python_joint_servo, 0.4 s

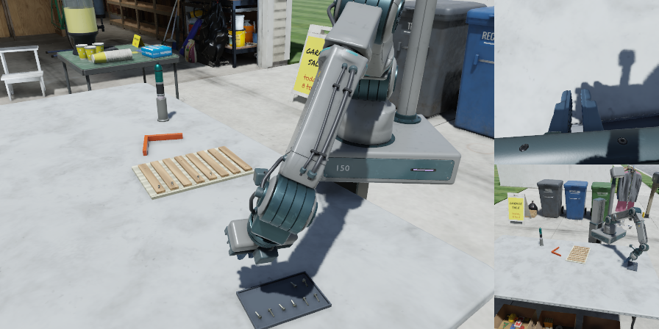R joints 16 55 -11 86 -22 65 -31, 485 -292 69, -51 -29 -81, -38 92 -9, 11. Torso joints 509. Base. Camera 1093 -254 556, -89 -5 -44, -6 100 0
arm.servo_j([0.273, 0.953, -0.191, 1.497, -0.379, 1.128, -0.537])
arm.gripper.move(0.011)
torso.move(0.509)
base.move(0.000, 0.000, 0.000)

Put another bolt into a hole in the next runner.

arm.servo_j([0.161, 1.270, -0.208, 0.957, -0.428, 1.542, -0.576])
base.move(0.000, 0.000, 0.001)
